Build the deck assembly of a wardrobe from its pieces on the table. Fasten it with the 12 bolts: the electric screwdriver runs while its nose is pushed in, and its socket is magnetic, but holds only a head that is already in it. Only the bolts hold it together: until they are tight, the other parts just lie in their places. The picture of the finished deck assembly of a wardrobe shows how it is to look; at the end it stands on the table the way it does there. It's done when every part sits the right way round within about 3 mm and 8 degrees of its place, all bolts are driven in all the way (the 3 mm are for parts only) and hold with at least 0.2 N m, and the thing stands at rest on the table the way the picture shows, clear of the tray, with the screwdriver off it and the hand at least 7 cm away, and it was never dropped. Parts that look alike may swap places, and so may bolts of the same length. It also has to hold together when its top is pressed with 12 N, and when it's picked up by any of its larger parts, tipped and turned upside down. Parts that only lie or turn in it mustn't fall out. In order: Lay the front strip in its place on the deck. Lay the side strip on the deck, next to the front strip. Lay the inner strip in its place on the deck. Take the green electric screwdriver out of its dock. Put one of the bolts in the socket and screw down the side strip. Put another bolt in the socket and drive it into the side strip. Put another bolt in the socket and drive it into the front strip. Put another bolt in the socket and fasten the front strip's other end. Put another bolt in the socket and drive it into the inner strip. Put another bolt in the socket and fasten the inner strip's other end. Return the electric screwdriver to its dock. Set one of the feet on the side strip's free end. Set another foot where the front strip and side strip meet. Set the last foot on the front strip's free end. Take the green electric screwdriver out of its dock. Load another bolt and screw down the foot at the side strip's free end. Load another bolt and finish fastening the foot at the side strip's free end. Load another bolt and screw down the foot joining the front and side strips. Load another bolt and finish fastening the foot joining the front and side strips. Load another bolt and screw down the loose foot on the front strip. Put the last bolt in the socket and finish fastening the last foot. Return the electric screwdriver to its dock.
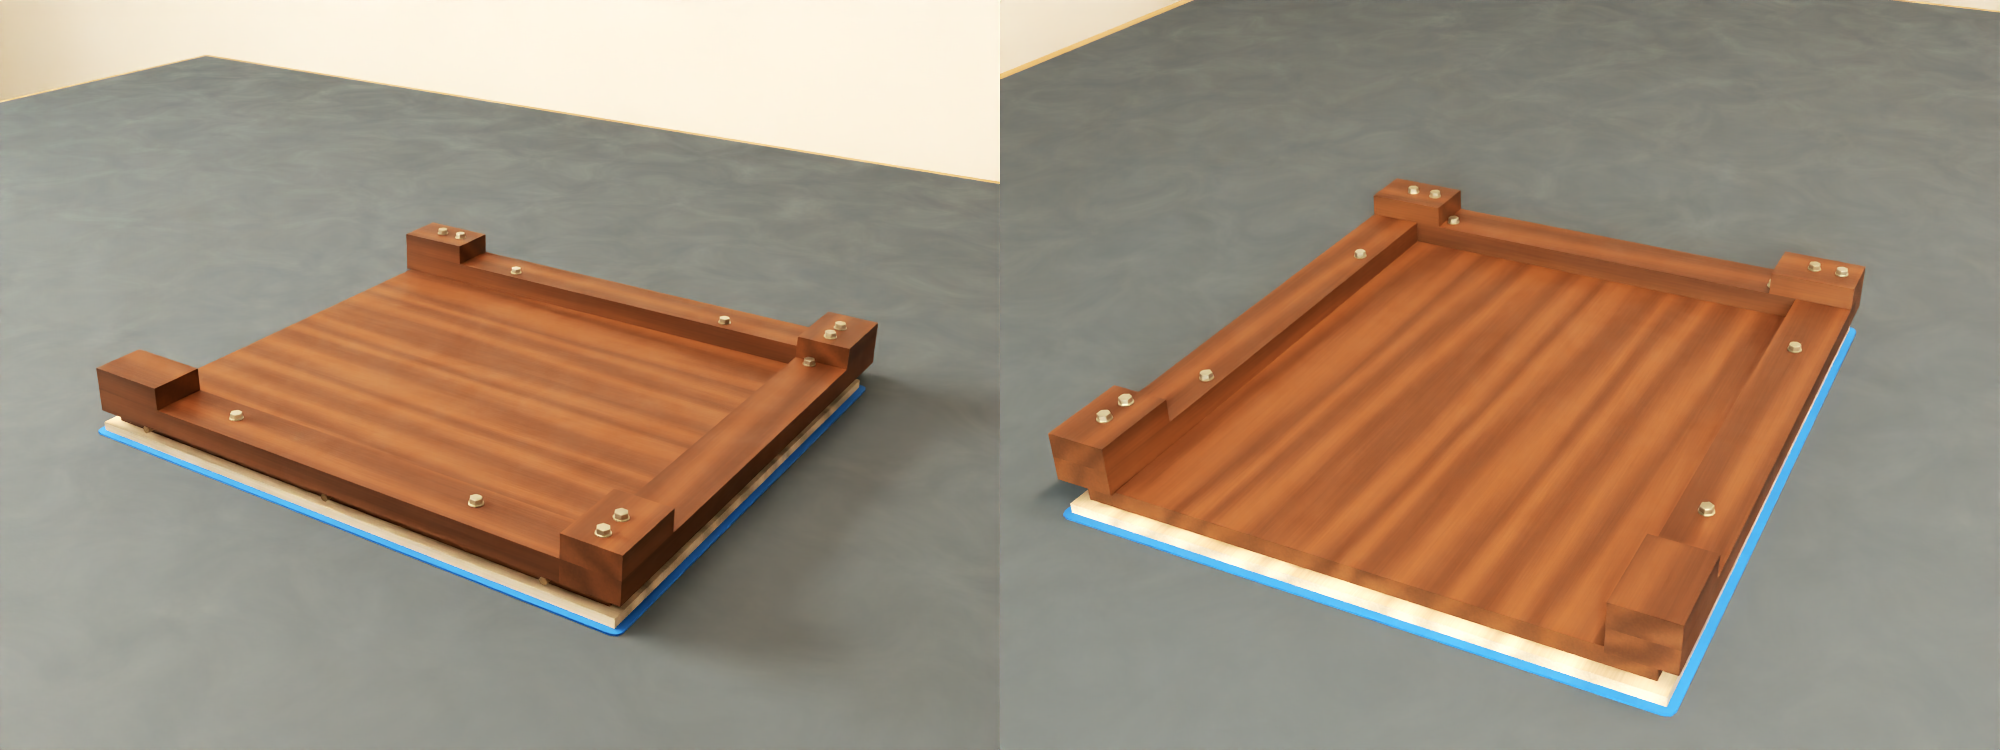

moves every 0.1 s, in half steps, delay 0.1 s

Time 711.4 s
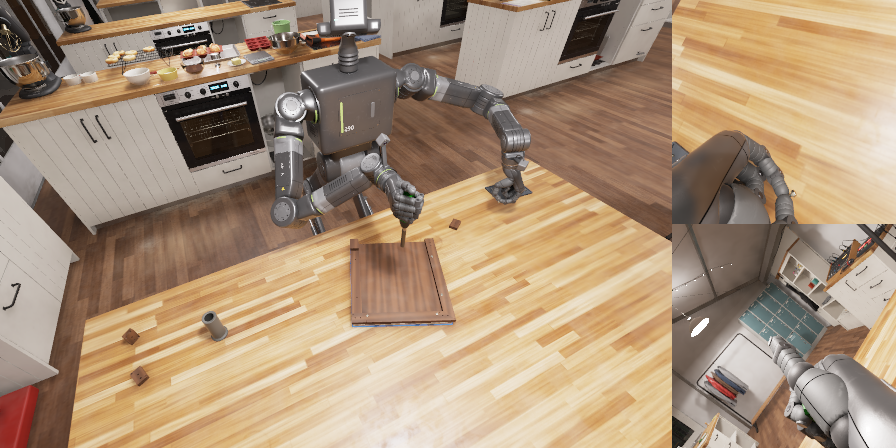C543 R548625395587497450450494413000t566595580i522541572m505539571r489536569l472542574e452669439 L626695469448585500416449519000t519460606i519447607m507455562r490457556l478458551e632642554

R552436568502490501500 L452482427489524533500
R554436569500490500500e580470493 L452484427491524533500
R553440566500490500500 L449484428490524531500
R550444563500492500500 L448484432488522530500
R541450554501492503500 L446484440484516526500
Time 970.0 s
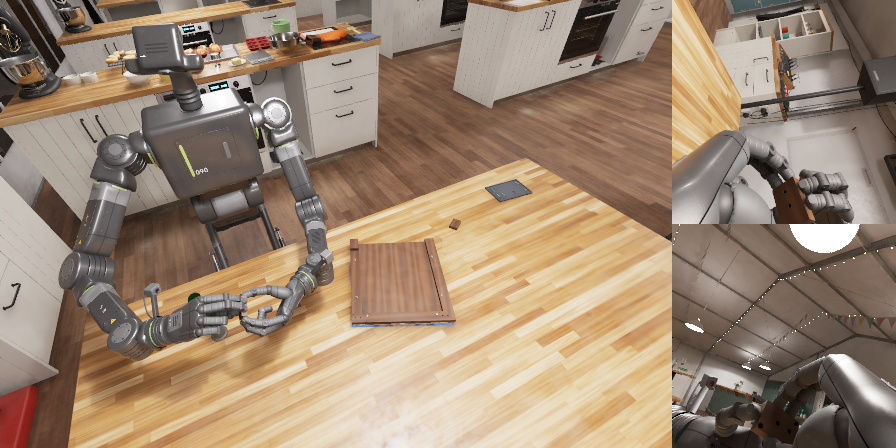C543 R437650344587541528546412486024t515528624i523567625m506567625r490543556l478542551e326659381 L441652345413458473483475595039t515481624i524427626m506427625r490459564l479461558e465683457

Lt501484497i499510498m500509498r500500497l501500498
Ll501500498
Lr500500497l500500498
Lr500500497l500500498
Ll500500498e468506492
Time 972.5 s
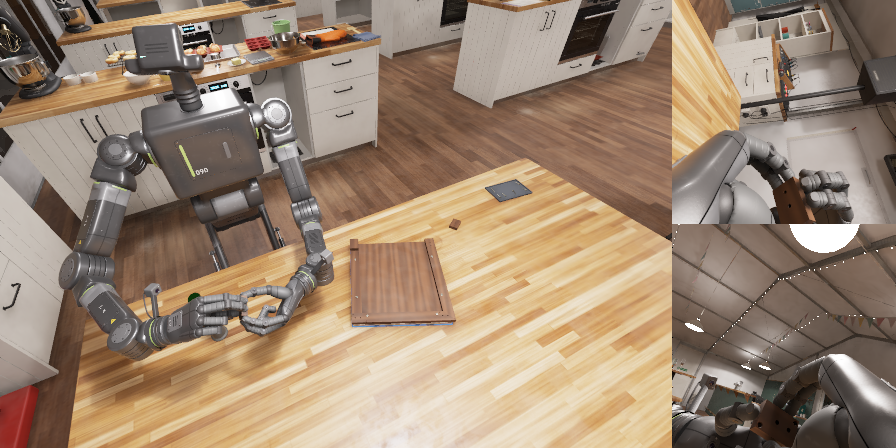C543 R437650344587541528546412486032t515524624i523571625m506571625r490543556l478542551e327659381 L441652345413458473483475595038t515481624i524428625m507428625r490457556l478458551e461684456

Ri501506500r500498504l501498506
Rr500497504
Rr500498504l500500503
Rl500500502
R497496501l500500502
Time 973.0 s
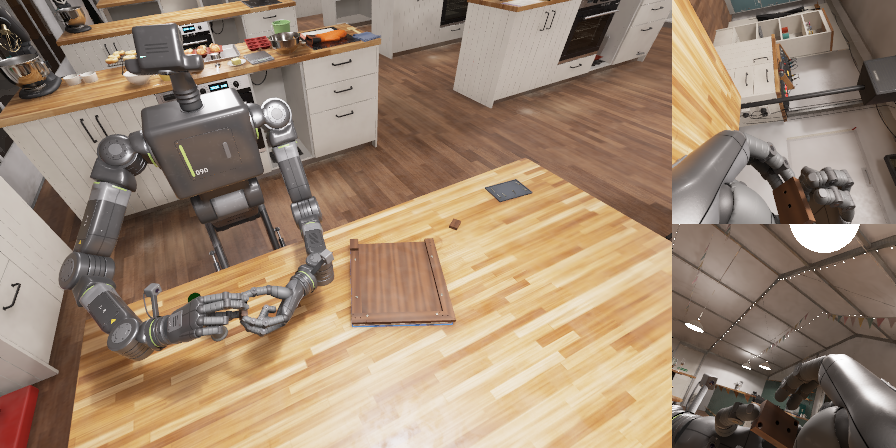C543 R437650344587541528546412486048t515515624i524578625m506579625r490539563l478540557e327659381 L441652345413458473483475595038t515481624i524428625m507428625r490457556l478458551e461684456

R491494500499500497500r500501502
R478488494
R462480491500500500500
R446470484
R432464480
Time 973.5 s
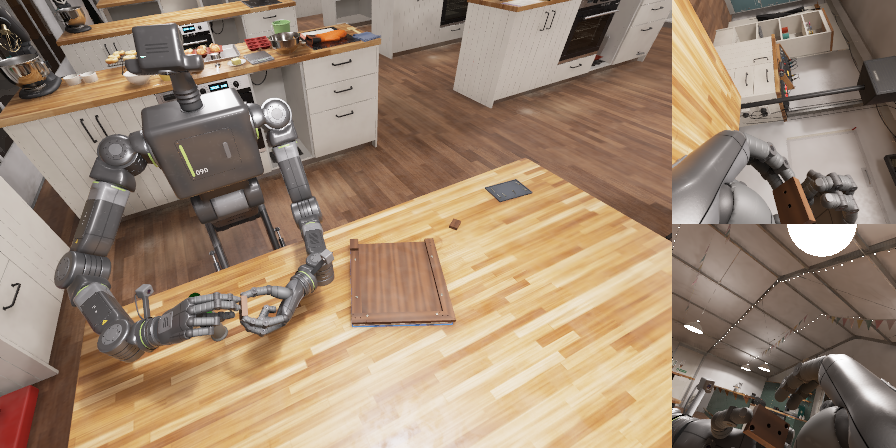C543 R432648342587540528545412486048t515515624i524578625m506579625r490540565l478539559e324658381 L441652345413458473483475595038t515481624i524428625m507428625r490457556l478458551e461684456

R436466482
R449472487
R470482493
hold
Lt502483497
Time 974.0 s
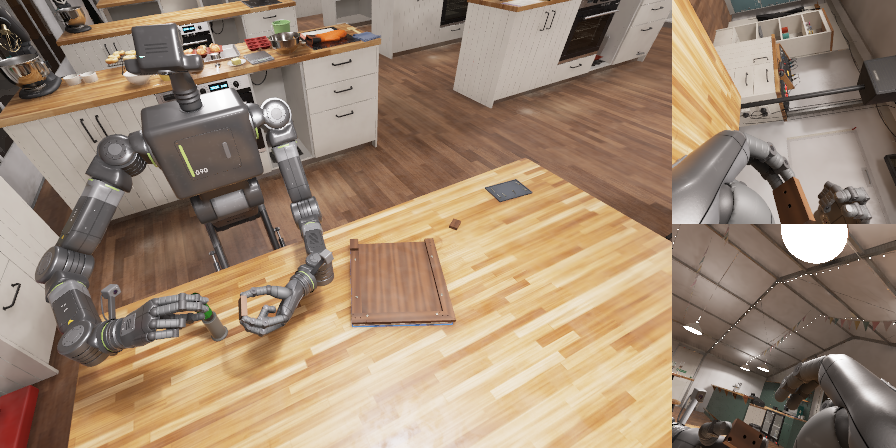C543 R419642338587540528545412486048t515515624i524578625m506579625r490540565l478539559e315653381 L441652345413458473483475595038t515481624i524428625m507428625r490457556l478458551e461684456

R501498503
hold
Re490480493
hold
hold
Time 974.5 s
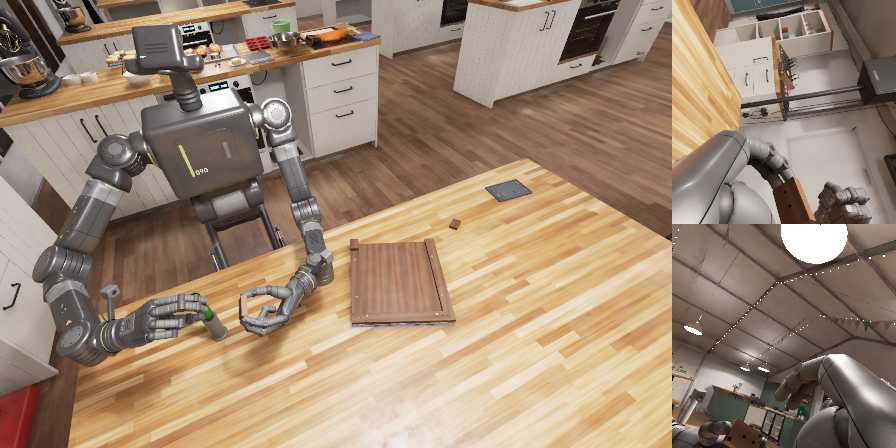C543 R419642338587540528545412486048t515515624i524578625m506579625r490540565l478539559e315652380 L441652345413458473483475595038t515481624i524428625m507428625r490457556l478458551e461684456

hold
Lt501483497
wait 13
L504498506
L516500514499502493500e531496510
L535504525500504485500e562490522
L560508543499504473500e586484533
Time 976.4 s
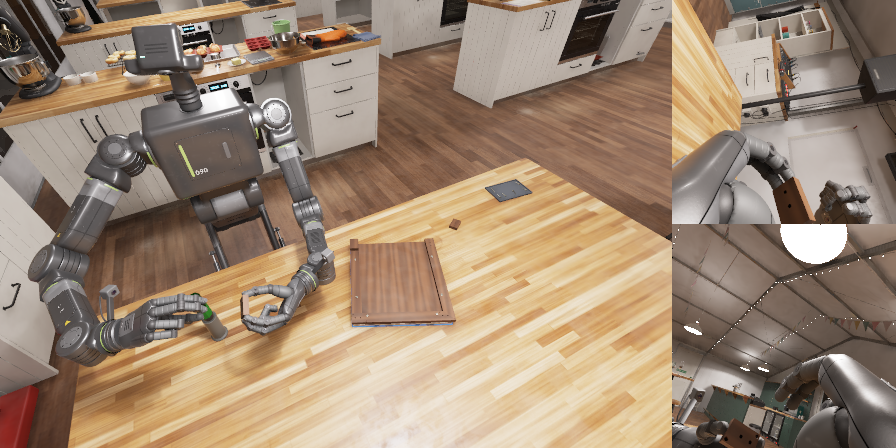C543 R419642338587540528545412486048t515515624i524578625m506579625r490540565l478539559e314651380 L442653346412460474483475595038t515481624i524428625m507428625r490457556l478458551e463684457

L580514556500506467500
L589516565500508462500
L591514566499508460500
L592514569500508458500
L592516569500508456500
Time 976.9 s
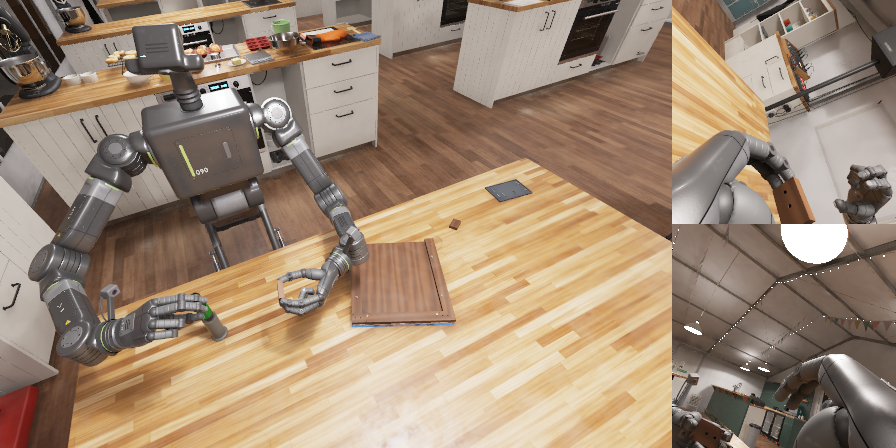C543 R420642338587540528545412486048t515515624i524578625m506579625r490540565l478539559e314651380 L461657360403487478481480596038t515481624i524428625m507428625r490457556l478458551e482680466

L590516568500510458500
L590516568500510458500
L587516569500510458500t500483497
L585516570500508458500
L584514571500508458500
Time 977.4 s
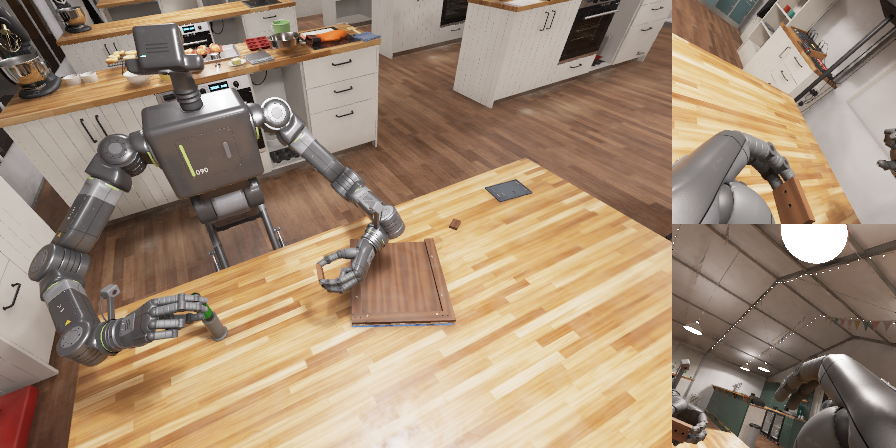C543 R420642338587540528545412486048t515515624i524578625m506579625r490540565l478539559e314651380 L483663376404522485482487598038t515481624i524428625m507428625r490457556l478458551e497672476

L584514571501508459500t501483497
L585514570502508457500e544458544
L584516567500508458500t502483497
L584518567500508458500
L585520570500508458500
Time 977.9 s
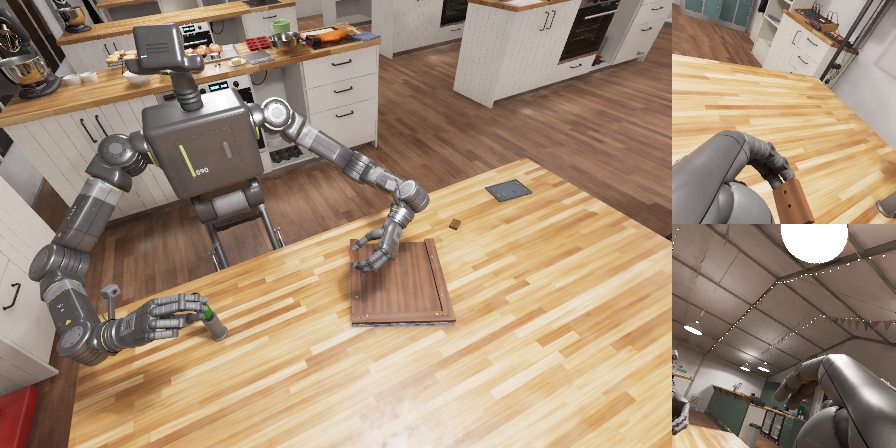C543 R420642338587540528545412486048t515515624i524578625m506579625r490540565l478539559e314651380 L503668392416553491485493599038t515481624i524428625m507428625r490457556l478458551e508663487

L585518570502508457500
L584518567502508457500
L578516565500508458500
L577518566500510458500
L577518566500510458500
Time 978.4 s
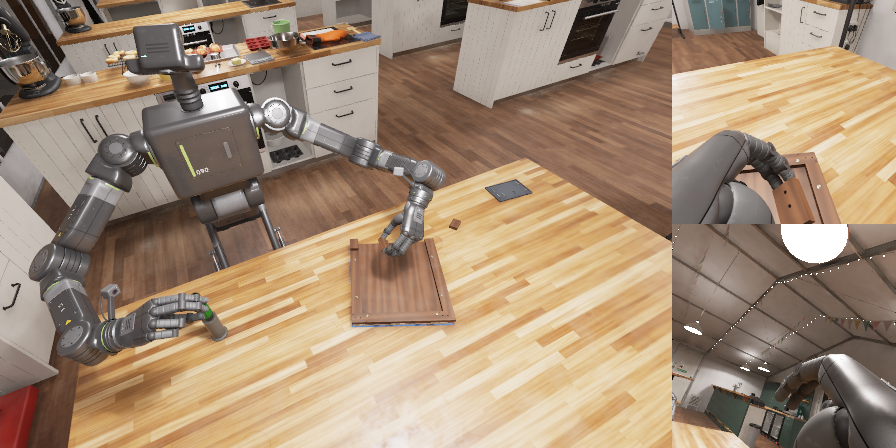C543 R420642338587540528545412486048t515515624i524578625m506579625r490540565l478539559e314651380 L525674408439579495489498599038t515481624i524428625m507428625r490457556l478458551e513655497

L581520568502508457500
L582518566500508456500
L581518564500508458500
L580518565500508458500e506470545
L580518565501506459500
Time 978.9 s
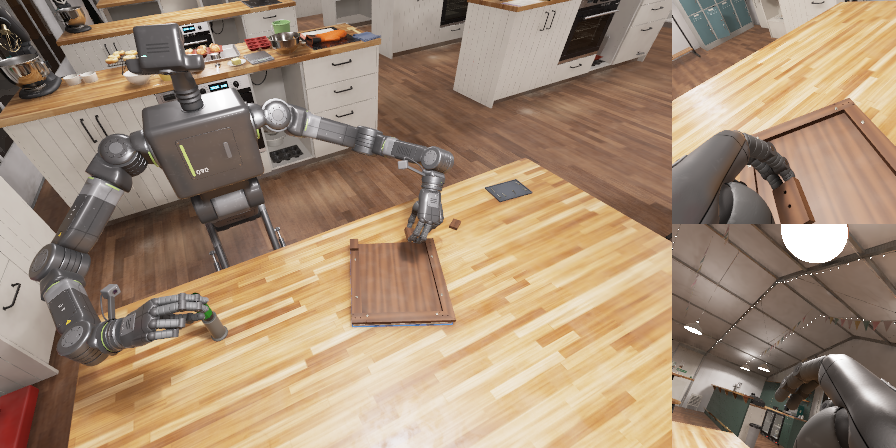C543 R420642338587541528545412486048t515515624i524578625m506579625r490540565l478539559e314651380 L546680424470595499496500600038t515481624i524428625m507428625r490457556l478458551e516649507

L578518565501506459500
L569518556501506465500
L551514543500506471500
L531506528499504482500
L514500513
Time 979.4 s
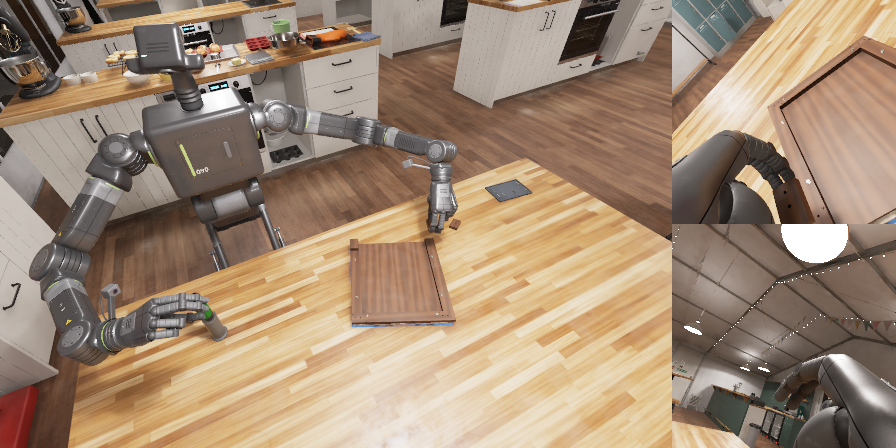C543 R420642339587541528545412486048t515515624i524578625m506579625r490540565l478539559e314651380 L563685437498600499501501600038t515481624i524428625m507428625r490457556l478458551e516644516

hold
L497498501501500498500
Lt502483497
hold
hold
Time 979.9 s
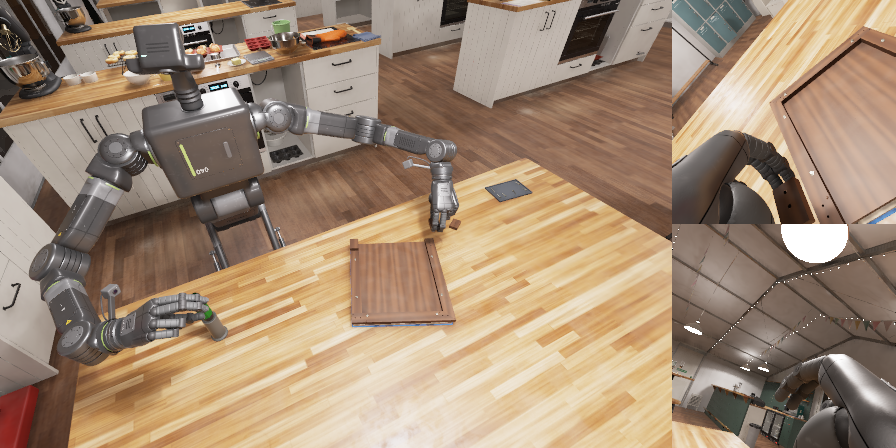C543 R420642339587541528545412486048t515515624i524578625m506579625r490540565l478539559e314651380 L565685438500600500502500600038t515481624i524428625m507428625r490457556l478458551e515644518

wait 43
L496502500
L492518498
L493538497
L495560496502500501500
L497568497
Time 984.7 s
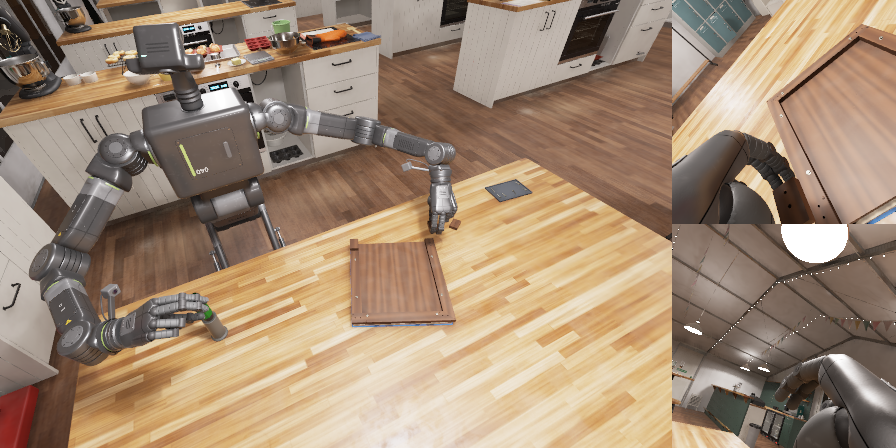C543 R420642339587541528545412486048t515515624i524578625m506579625r490540565l478539559e314651380 L564689438500600500502500600038t515481624i524428625m507428625r490457556l478458551e515646517

L496562498
L498546499501500498500
L499532502
L497520501
L497512501
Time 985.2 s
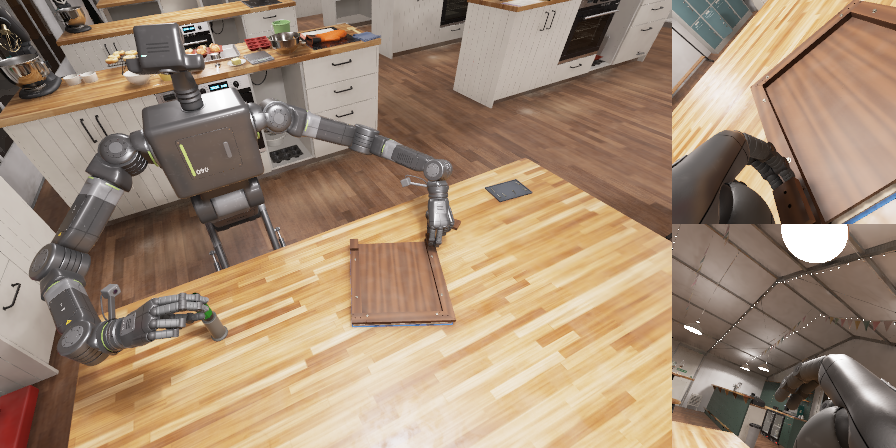C543 R420642339587541528546412486048t515515624i524578625m506579625r490540565l478539559e314651380 L564703437500600501501499600038t515481624i524428625m507428625r490457556l478458551e513652514

L498508499
L498506499
L498504499
L497502501
Lt501483497
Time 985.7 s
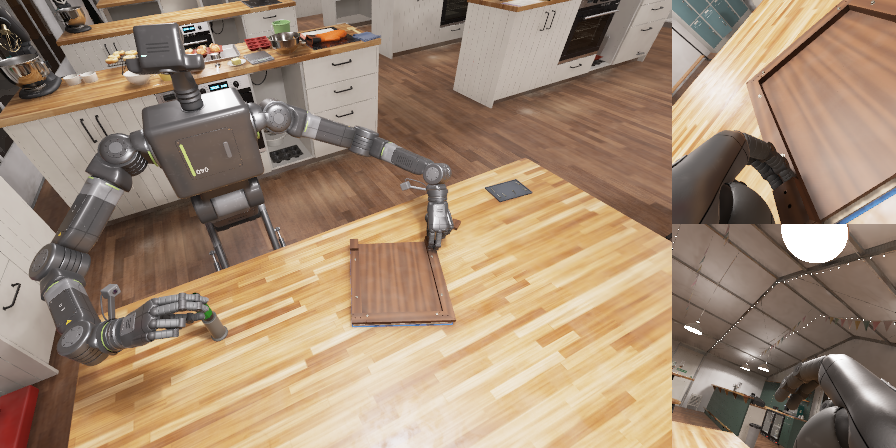C543 R420642339587541528545412486048t515515624i524578625m506579625r490540565l478539559e314651380 L564705437500600501501499600038t515481624i524428625m507428625r490457556l478458551e512653514

L497502501
hold
hold
hold
Le492518494
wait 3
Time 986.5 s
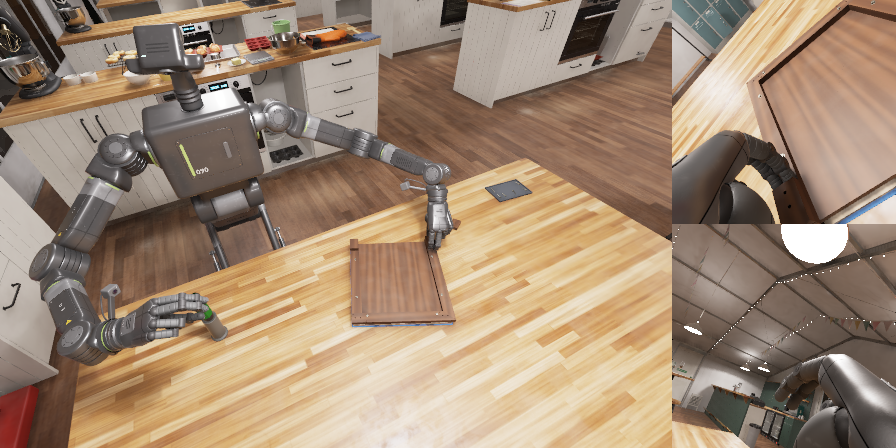C543 R420642339587540528545412486048t515515624i524578625m506579625r490540565l478539559e314651380 L564705437501600501501499600038t515481624i524428625m507428625r490457556l478458551e511655513

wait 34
L497500501
L497498501
Lt500491499i500504499m500504499
Lt501500500i500501500m500501500
Lt500501500i500499500m500499500
Lt500501500i500498500m500498500
Lt500502500i500498500m500497500
Lt500502500i500497500m500497500
Lt500508500i500490500m500490500r500501504l500502503
Lt500506500i500488500m500488500l500501503
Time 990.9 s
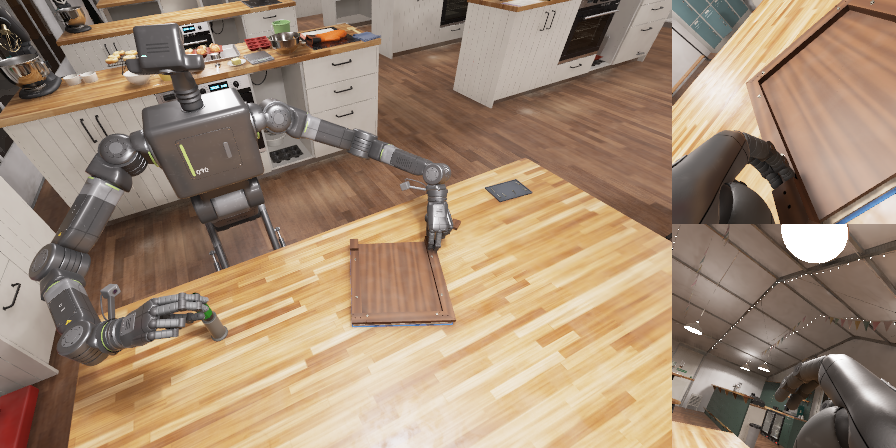C543 R420642339587541528545412486048t515515624i524578625m506579625r490540565l478539559e314651380 L564705437500600501501499600044t515484625i524426625m507425625r490457556l478458551e511655513

Lt500504500i500488500m499488500r500502507l501502506
Li500494500r500501504l501500504
L498484499i500501500l500500503
L498458499m500498500r500500502l500500502
L500430500i500504500m500502500r500500502
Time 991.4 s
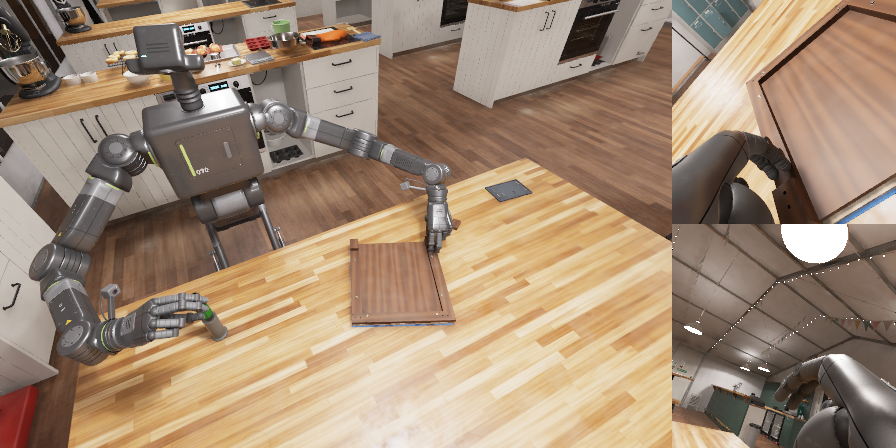C543 R420642339587541528545412486048t515515624i524578625m506579625r490540565l478539559e314651380 L564705437500600501502499600062t515490625i524413625m506412625r490459562l478460557e511655513

L499412502i500502500m500504500
L497414501m500505500r500500502l500500501
L497428501l501501502
R497498501 L497454501
hold
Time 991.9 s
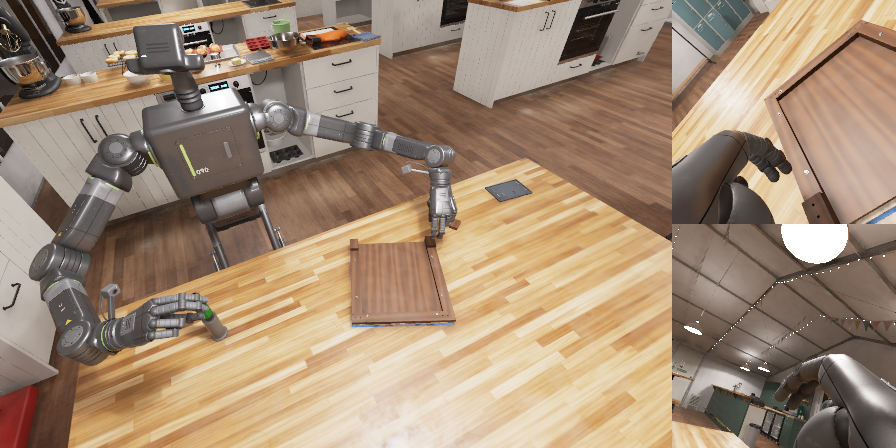C543 R420642339587541528545412486048t515515624i524578625m506579625r490540565l478539559e314651380 L564688437501600501501499600058t515490625i524417625m506416625r490459565l478460559e514648516

hold
hold
hold
Le493520490
hold
hold
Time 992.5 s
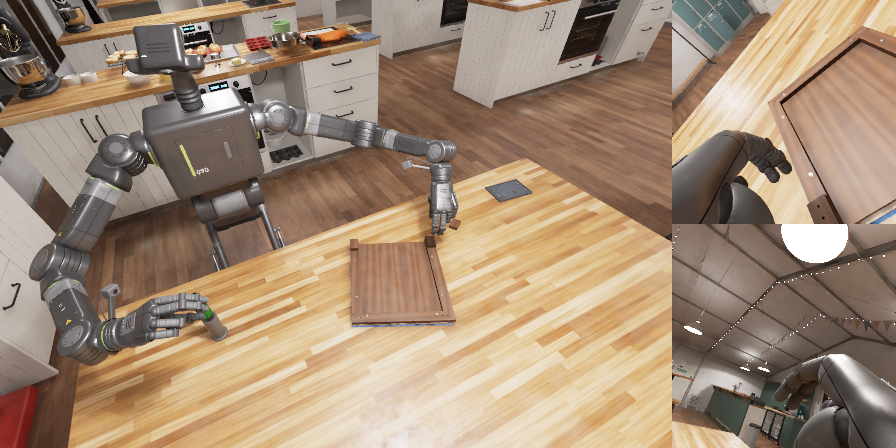C543 R420642339587541528545412486048t515515624i524578625m506579625r490540565l478539559e314651380 L564685437501600501501499600058t515490625i524417625m506417625r490459566l479461560e515648515

hold
hold
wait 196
L499496502500498500500t500498500i500503500m500503500
L502498505500494500500t500496500i500504500m500504500
L508500510500488500500i500504500
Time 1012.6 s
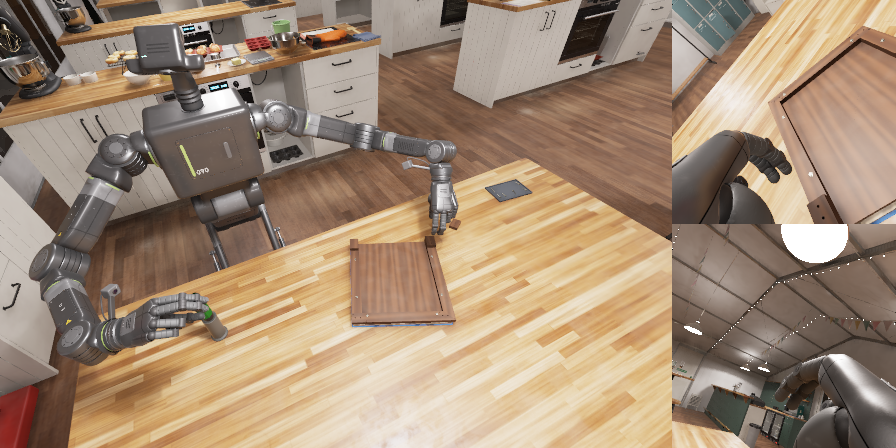C543 R420642339587541528545412486048t515515624i524578625m506579625r490540565l478539559e314651380 L564685437500600501501499600056t515489625i524418625m506418625r490459566l479461560e514649514

L519502520498480499500t500498500i500501500m500501500
L529504529498470499500t500493499i500504499m500504499r500500499l500500498
L534506536500464500500t501487498i499507499m500507499r500500497l500500497
L535506538500462500500t501484497i499508499m500508498
L537506539501460498500t500504501i500497501m501498501r500500502l500500501
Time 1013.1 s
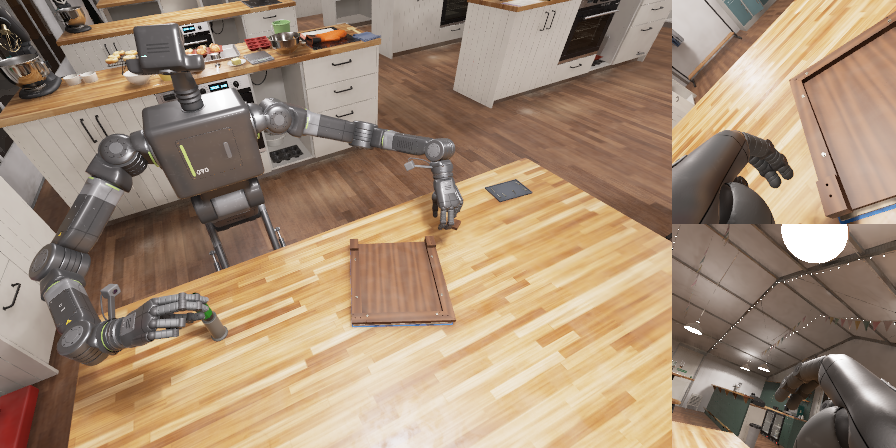C543 R420642339587541528545412486048t515515624i524578625m506579625r490540565l478539559e314651380 L570687443500600500479500598038t516478623i523425625m506425624r490459564l479461558e513649518

L538506537501460498500r500500502
L538506537501460498500
L540506538498460499500r500500501
L538506537498460499500
L538506537500460500500
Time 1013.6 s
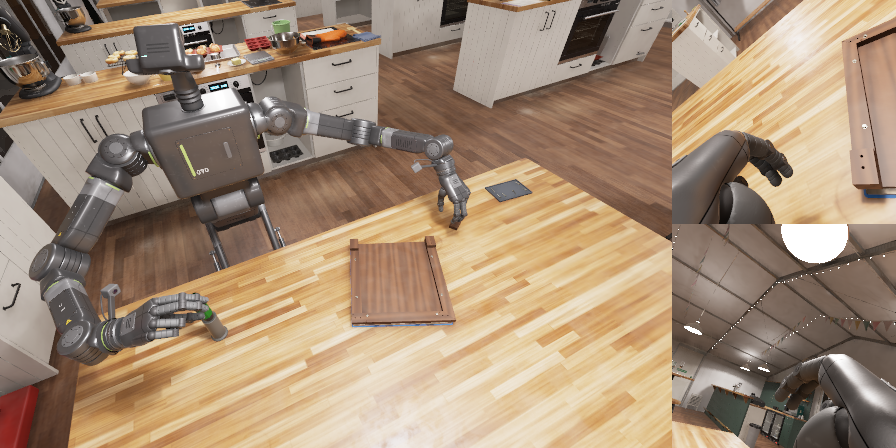C543 R420642339587541528545412486048t515515624i524578625m506579625r490540565l478539559e314651380 L580689452500600500448500586048t515485625i524421626m507422625r490459566l479461559e511649523

L536506536501462498500
L538504537501462498500
L537504535501462498500
L535504534500466500500
L526502525500474500500
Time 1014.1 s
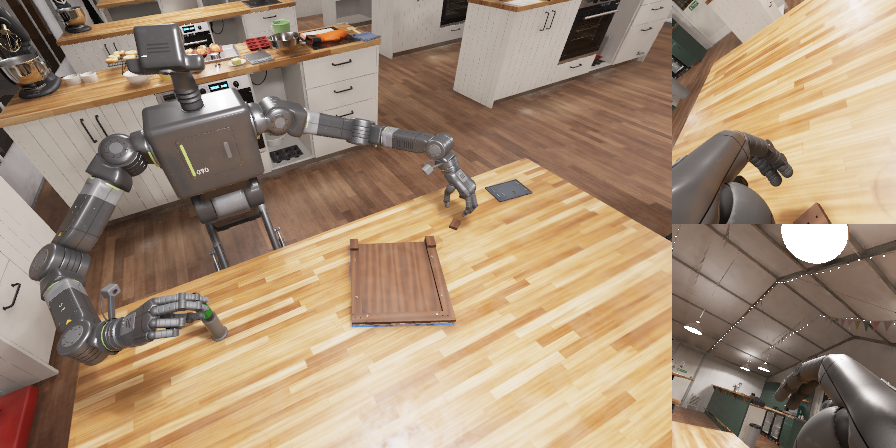C543 R420642339587541528545412486048t515515624i524578625m506579625r490540565l478539559e314651380 L589691460500600500424500565049t515485625i524421626m507422625r490460566l479461559e511649525

L517500516500482500500
L507498508
hold
hold
hold
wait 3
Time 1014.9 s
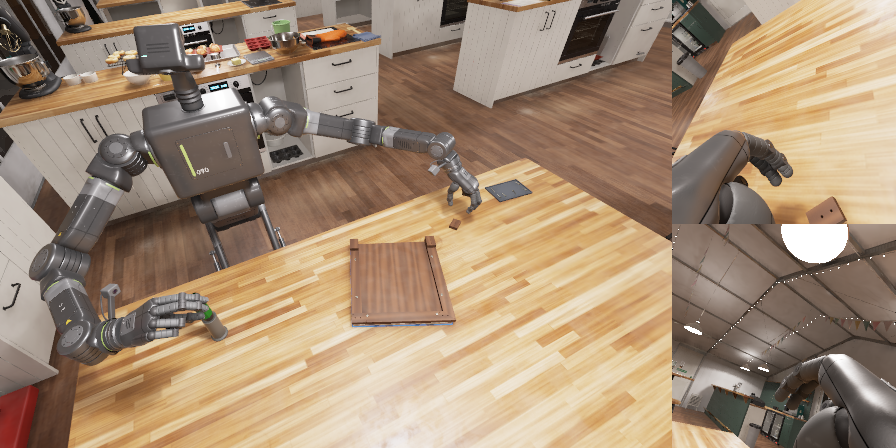C543 R420642339587541528545412486048t515515624i524578625m506579625r490540565l478539559e314651380 L593692463500600500418500557049t515485625i524421626m507422625r490460566l479461559e511649524

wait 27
L497498501
L496508500501500498500
L496524500
L496544500
L497560501
L498562499
L498558499
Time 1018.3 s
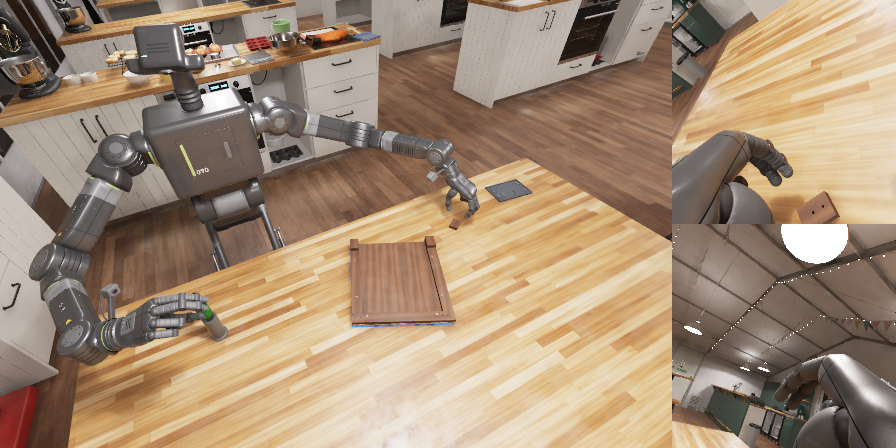C543 R420642339587541528545412486048t515515624i524578625m506579625r490540565l478539559e314651380 L592699463501600500418500557049t515485625i524421626m507422625r490460566l479461559e510652523

L498546499
L496538500
L497526501
L497514501
hold
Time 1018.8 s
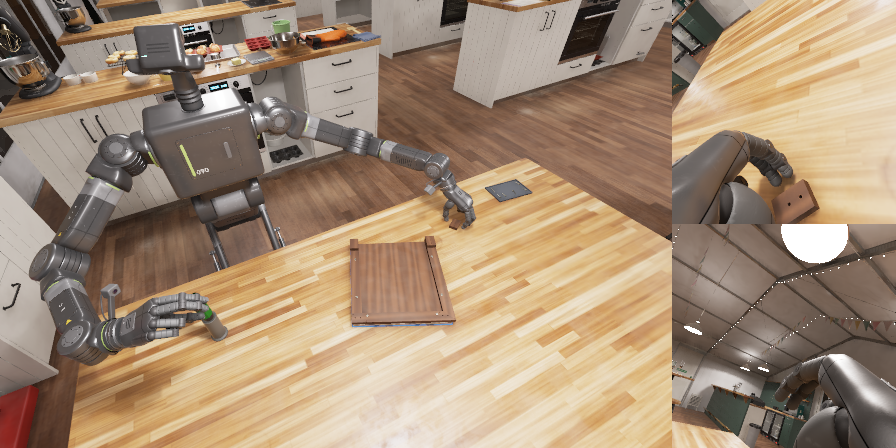C543 R420642339587541528545412486048t515515624i524578625m506579625r490540565l478539559e314651380 L592711463500600500418500557049t515485625i524421626m507422625r490460566l479461559e508657520

Lt500496500i500503500m500503500
Lt500491500i500508500m500508500
Lt500487500i500513500m500512500
Lt500487500i500513500m500512500
Lt500493500i500507500m500506500
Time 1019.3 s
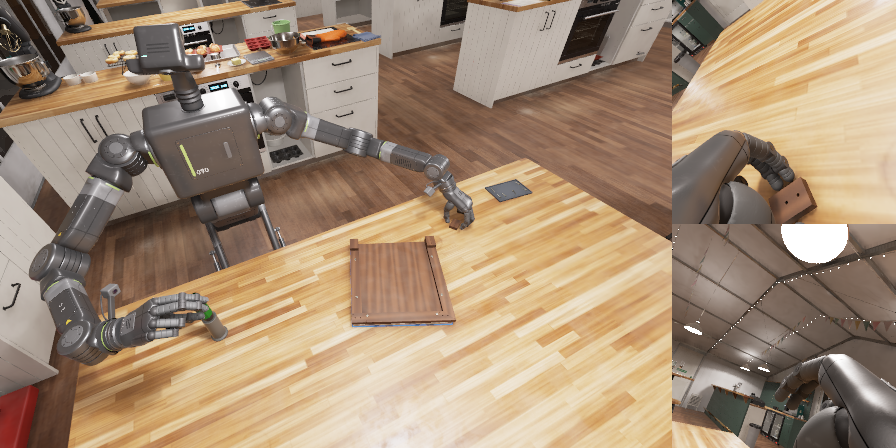C543 R420642339587541528545412486048t515515624i524578625m506579625r490540565l478539559e314651380 L592712463501600500418500557034t515478625i524428626m507429626r490460566l479461559e508658520

Lt500494498i500503499m499503499r500500499
Lt501488496i499505498m499504497r500500497l500500498
Lt501483494i499507497m499507496
Lt501484495m500507497r500500497l501500497
Lt501484496i499509498m500508498r500500497
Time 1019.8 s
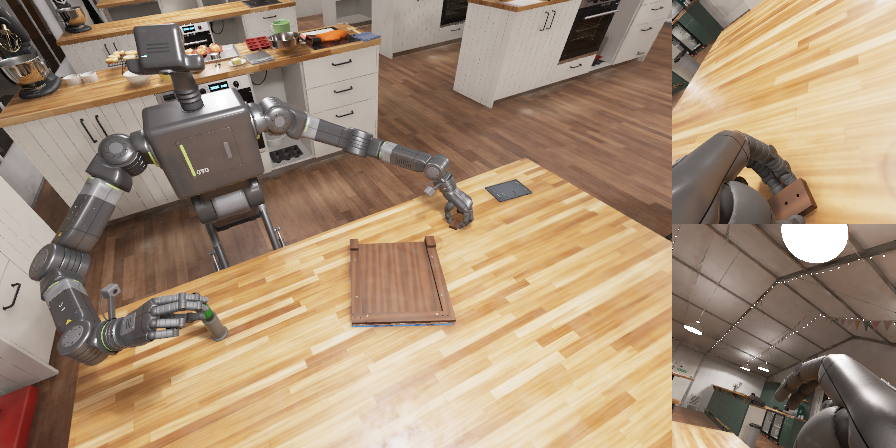C543 R420642339587541528546412486048t515515624i524578625m506579625r490540565l478539559e314651380 L592712463501600500418500557024t515473624i524433625m506433625r490460564l479461558e508658520

Ll501499497
Lr500500497
Lr500500497l500500498
Ll500500498
Lr500499497l500500498e494512493
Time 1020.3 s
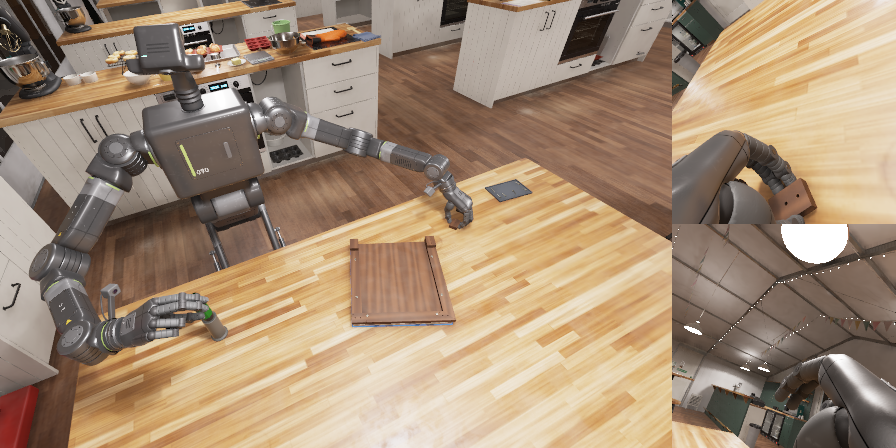C543 R420642339587541528545412486048t515515624i524578625m506579625r490540565l478539559e314651380 L592712463501600500418500557024t515473624i524434626m506434625r491460559l479460554e508658520

hold
L498496499l500499499
L500488500r499499499l500499499
L500476500
L499454502r499499499l500499499
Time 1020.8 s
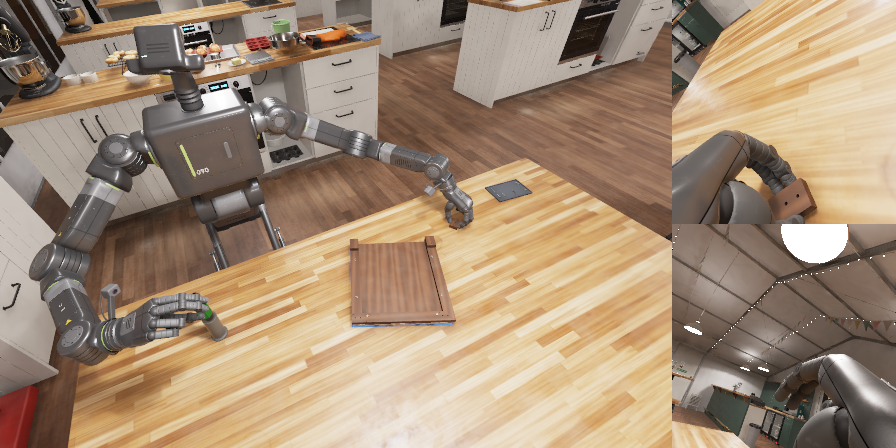C543 R420642339587541528545412486048t515515624i524578625m506579625r490540565l478539559e314651380 L592711463501600500418500557024t515473624i524434626m506434625r490458557l479459552e507659519

L498432504r500499499
L497414501
L498410499
L498424499
L496448498
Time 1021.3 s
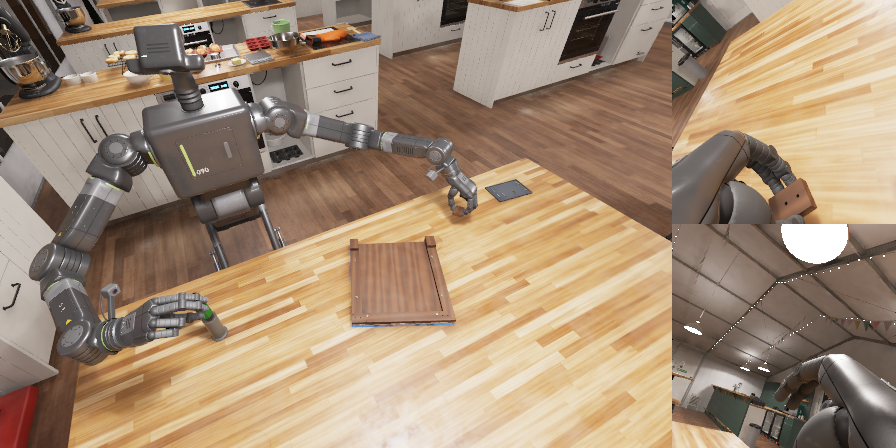C543 R420642339587541528545412486048t515515624i524578625m506579625r490540565l478539559e314651380 L592694463501600500418501557024t515473624i524434626m506434625r490457556l478458551e510653523

L497474501
hold
hold
hold
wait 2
B500501497
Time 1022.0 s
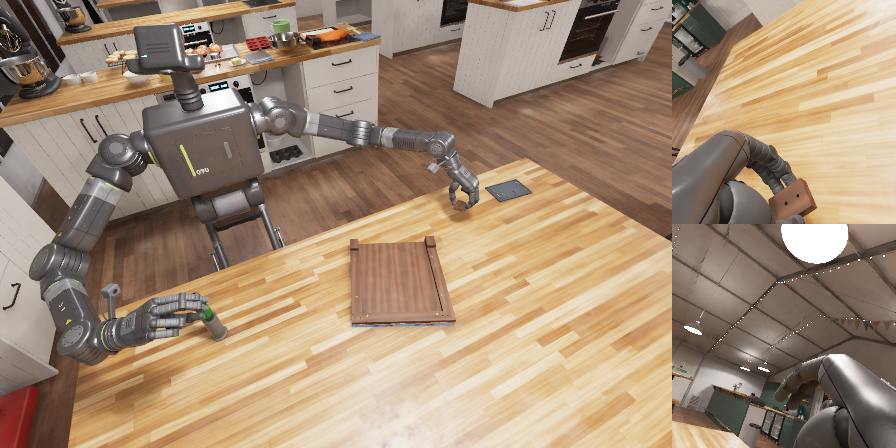C543 R420642339587541528545412486048t515515624i524578625m506579625r490540565l478539559e314651380 L592690463501600500418500557024t515473624i524434626m506434625r490457556l478458551e511651524

B499506488
B497512474
B495519459
L501500503 B494525445
B494531435
